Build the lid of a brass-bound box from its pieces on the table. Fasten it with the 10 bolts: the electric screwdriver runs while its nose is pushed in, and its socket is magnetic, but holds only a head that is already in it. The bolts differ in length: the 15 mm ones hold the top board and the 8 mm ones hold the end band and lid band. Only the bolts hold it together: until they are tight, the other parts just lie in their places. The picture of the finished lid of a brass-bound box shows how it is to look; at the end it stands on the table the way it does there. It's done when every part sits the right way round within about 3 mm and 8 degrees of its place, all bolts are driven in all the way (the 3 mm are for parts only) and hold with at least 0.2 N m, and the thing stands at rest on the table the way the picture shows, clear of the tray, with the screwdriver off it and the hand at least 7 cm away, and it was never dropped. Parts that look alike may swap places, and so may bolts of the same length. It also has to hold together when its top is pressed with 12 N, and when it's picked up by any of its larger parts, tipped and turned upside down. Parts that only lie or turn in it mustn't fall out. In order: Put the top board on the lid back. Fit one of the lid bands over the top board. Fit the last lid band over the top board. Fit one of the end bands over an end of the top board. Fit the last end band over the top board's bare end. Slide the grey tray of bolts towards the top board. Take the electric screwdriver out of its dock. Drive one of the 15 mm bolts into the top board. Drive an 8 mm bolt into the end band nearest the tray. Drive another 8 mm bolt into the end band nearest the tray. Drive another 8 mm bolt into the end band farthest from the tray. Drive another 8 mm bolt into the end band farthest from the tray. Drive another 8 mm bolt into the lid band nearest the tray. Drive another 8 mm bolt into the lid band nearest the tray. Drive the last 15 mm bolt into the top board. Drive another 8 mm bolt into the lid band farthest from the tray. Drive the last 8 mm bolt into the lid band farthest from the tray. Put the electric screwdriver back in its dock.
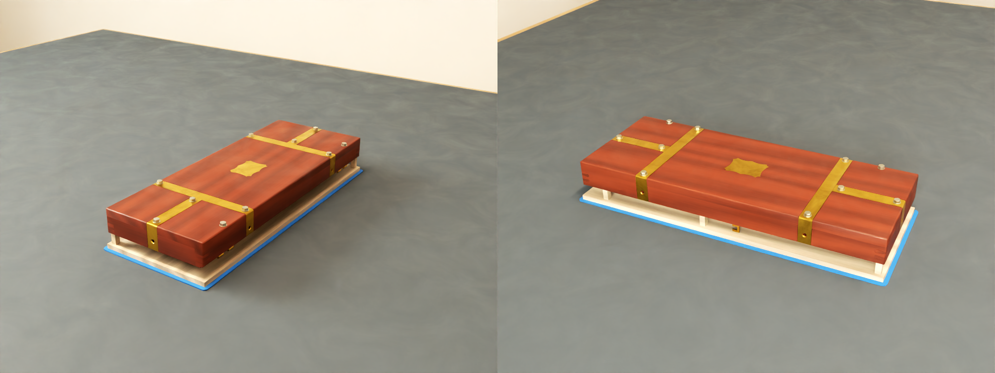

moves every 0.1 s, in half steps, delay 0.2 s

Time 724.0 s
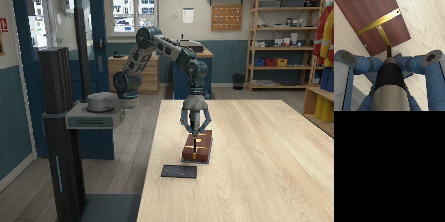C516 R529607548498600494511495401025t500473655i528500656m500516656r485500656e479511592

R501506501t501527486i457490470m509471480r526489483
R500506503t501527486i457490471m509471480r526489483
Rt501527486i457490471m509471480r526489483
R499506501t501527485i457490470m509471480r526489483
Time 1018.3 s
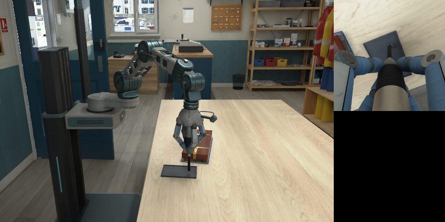C516 R520615521494600501404495472023t500474655i528500656m500516656r485500656e482525574

R499508499500490500500t499525487i459493472m496468478r536491473
R500506500500478500500t499525487i459493472m496468478r536491473
R503504503500468500500i459493472m496468478r536491473
R501504504499464501500t499526486i459493472m496468477r536491472
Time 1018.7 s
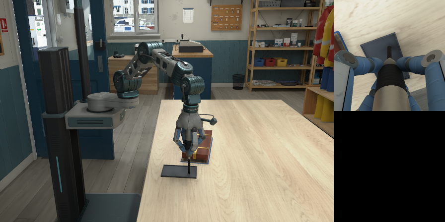C516 R520617521495600500407495464023t500474655i528500656m500516656r485500656e482525573

R501504504499462501500t499526486i459493472m496468478r536491473
R501504504500462500500t499526486i459493472m496468477r536491473
R501502504500462500500i459493472m496468478r536491473
R501502504500462500500i459493472m496468478r536491473
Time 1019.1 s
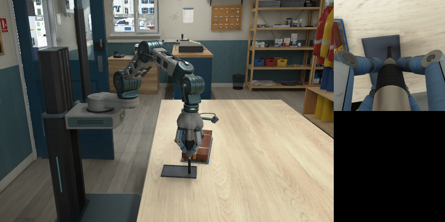C516 R520617521495600498419495441023t500474655i528500656m500516656r485500656e482524574

R501504504501462501500i459493472m496468478r536491473
R501504504501462501500i459493472m496468478r536491473
R501502504503462500500i459493472m496468478r536491473
R500502506501462499500i459493472m496468478r536491473
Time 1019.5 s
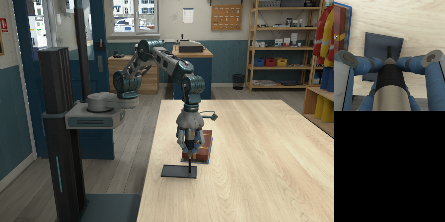C516 R521617522495600497438494421023t500474655i528500656m500516656r485500656e482523575

R500502506500462500500i459493472m496468478r536491473
R503502506501462501500t499526486i459493472m496468477r536491473
R504502504501462501500t499526486i459493472m496468477r536491473
R503502503500462500500t499526486i459493472m496468477r536491473
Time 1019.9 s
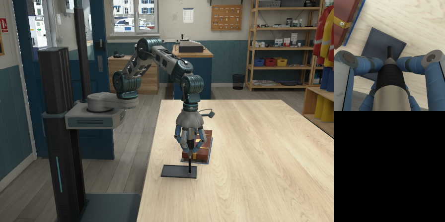C516 R521617523497600496462495408023t500474655i528500656m500516656r485500656e481521576

R501502504500462500500i459493472m496468478r536491473
R501502504501464501500i459493472m496468478r536491473
R503502503501464501500t499526486i459493472m496468477r536491473
R503502503500464500500t499526486i459493472m496468477r536491473
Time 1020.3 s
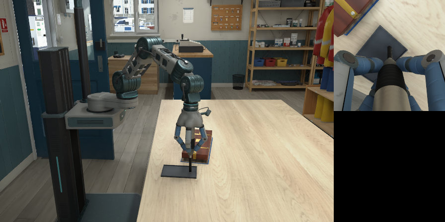C516 R522617523498600495489495401023t500474655i528500656m500516656r485500656e481520576

R504502504500462500500i459493472m496468478r536491473
R504502504500462500500i459493472m496468478r536491473
R504502502503464500500t499526486i459493472m496468477r536491473
R504502502503464500500i459493472m496468478r536491473
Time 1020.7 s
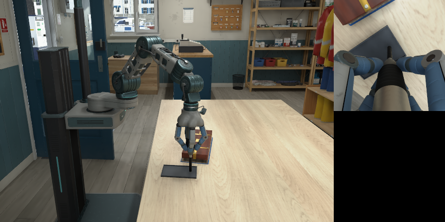C516 R522617524499600494516494402023t500474655i528500656m500516656r485500656e480519576

R503502503500464500500t499526486i459493472m496468477r536491473
R504502504500462500500i459493472m496468478r536491473
R503502506500462500500i459493472m496468478r536491473
R504502504500464500500i459493472m496468478r536491473
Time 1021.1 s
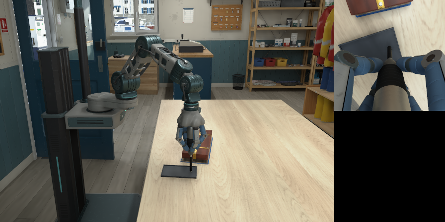C516 R523617525501600494542495409023t500474655i528500656m500516656r485500656e480519576

R504502504500464500500i459493472m496468477r535491473
R504502504501464501500i459493472m496468478r536491473
R503502503501464501500i459493472m496468478r536491473
R503502503500462500500t499526486i459493472m496468477r535491473
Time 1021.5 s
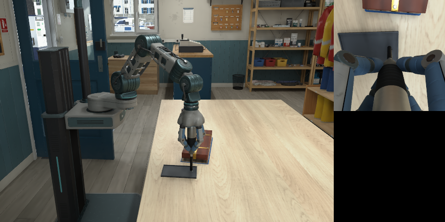C516 R524617526502600495565495424023t500474655i528500656m500516656r485500656e479518576

R504502504501462499500i459493472m496468477r535491473
R504502504501464499500t499525487i459493472m496468478r535491473
R504502504500464500500i459493472m496468478r535491473
R505502506500462500500t499526486i459493472m496468477r535491473
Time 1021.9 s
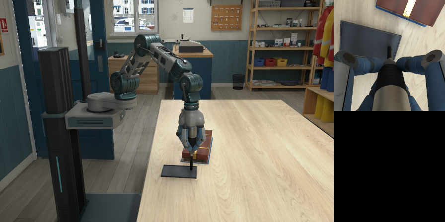C516 R525617527504600496583495444023t500474655i528500656m500516656r485500656e478517575

R505502506501462501500t499526486i459493472m496468477r535491473
R504502504501464501500i459493472m496468477r535491473
R503502506500464500500i459493472m496468477r535491473
R504502507500464500500i459493472m496468478r535491473
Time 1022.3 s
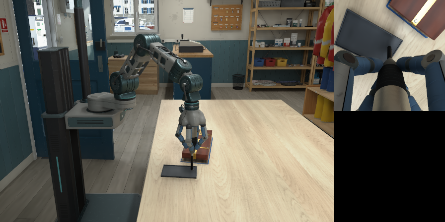C516 R526617528504600497595495469023t500474655i528500656m500516656r485500656e478517575

R504502507500462500500i459493472m496468478r535491473
R504502504500462500500i459493472m496468478r535490473
R504502504501464499500i459493472m496468477r535490473
R504502504501464499500i459493472m496468477r535490473
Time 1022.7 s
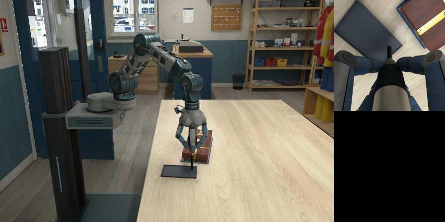C516 R526617529505600497600495496023t500474655i528500656m500516656r485500656e478517575

R503502506500464500500i459493472m496468478r535490473
R504502507500464500500i459493472m496468478r535490473
R504502507500464500500i459493472m496468477r535490473
R503502506501462501500i459493472m496468477r535490473
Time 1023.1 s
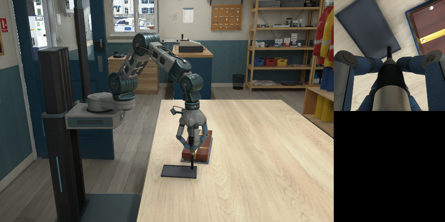C516 R527617530506600499597495522023t500474655i528500656m500516656r485500656e477517574

R503502506501462501500i459493472m496468477r535490473
R504502507500464500500i459493472m496468478r535490473
R504500507501464499500i459493472m496468477r535490473
R504500507501462499500i459493472m496468477r535490473
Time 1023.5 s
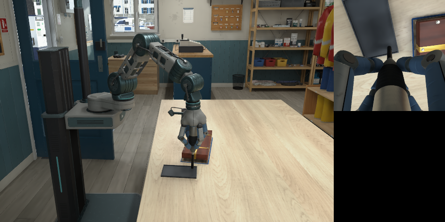C516 R527617531505600500588495548023t500474655i528500656m500516656r485500656e477517574

R504502507500466500500i459493472m496468477r535490473
R505502509500472500500i459493471m496468477r535490473
R507502510500480500500i459493471m496468477r535490473
R504502510i459493472m496468477r535490473
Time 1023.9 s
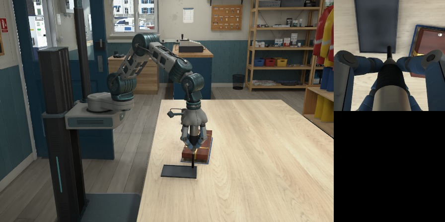C516 R528617533505600502573495568023t500474655i528500656m500516656r485500656e477517573

R498502510i459493472m496468477r535490473
R495502510i459493472m496468477r535490473
R494500508i459493472m496468477r535490473
R496498507i459493472m496468477r535490473
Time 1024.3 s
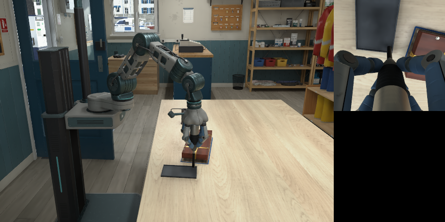C516 R528617535505600501570495571023t500474655i528500656m500516656r485500656e477516574

Ri459493472m496468477r535490473
R500498503i459493472m496468477r535490473
R500494503i459493472m496468477r535490473
R500486503i459493472m496468477r535490473
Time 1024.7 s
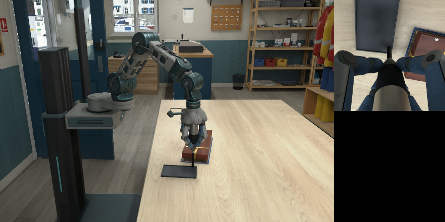C516 R528616535505600501570496571023t500474655i528500656m500516656r485500656e476515575

R500484500503500500500t499526486i459493472m496468477r535490473
R500488497t499526486i459493472m496468477r535490473
R499494499t499526486i459493472m496468477r535490473
Ri459493472m496468477r535490473
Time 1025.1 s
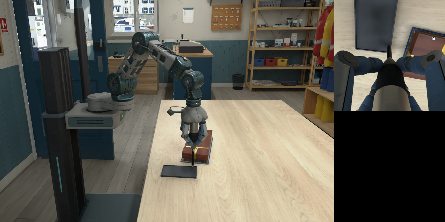C516 R528614536505600502570495571023t500474655i528500656m500516656r485500656e476515575

Ri459493472m496468477r535490473
Ri459493472m496468477r535490473
Ri459493472m496468477r535490473
Ri459493471m496468477r535490473
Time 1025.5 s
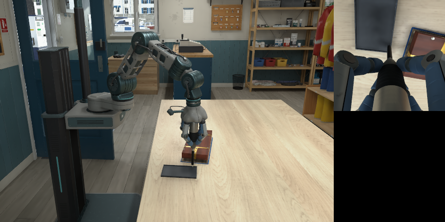C516 R528614535505600503570495571023t500474655i528500656m500516656r485500656e476515575

Ri459493471m496468477r535490473
Ri459493472m496468477r535490473
Ri459493472m496468477r535490473
R497498494504508499500i459493471m496468477r535490473
R491498481516524496500i459493471m496468477r535490473
R481500465526538492500i459493471m496468477r535490473
R476504460534546490500i459493472m497468477r535490473
R472506461536550489500i459493472m497468477r535490473
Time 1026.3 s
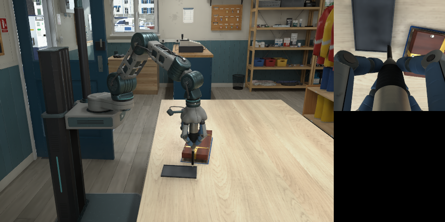C516 R527614533507599509578489562023t500474655i528500656m500516656r485500656e474517569

R466508463536550489500i459493471m497468477r535490473
R463510466537552487500i459493471m497468477r535490473
R461514470539552489500i459493472m497468477r535490473
R461516476539550489500i459493472m497468477r535490473
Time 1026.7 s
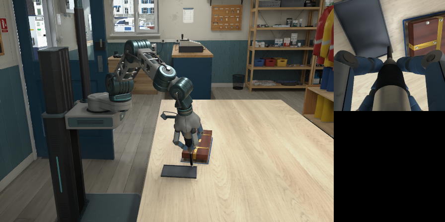C516 R522616526521594528592471526023t500474655i528500656m500516656r485500656e465525553

R461520482537550487500i459493471m497468477r535490473
R457520486537552487500i459493471m497468477r535490473
R455520490536552489500i459493471m497468477r535490473
R455520496536552489500i459493471m497468477r535490473
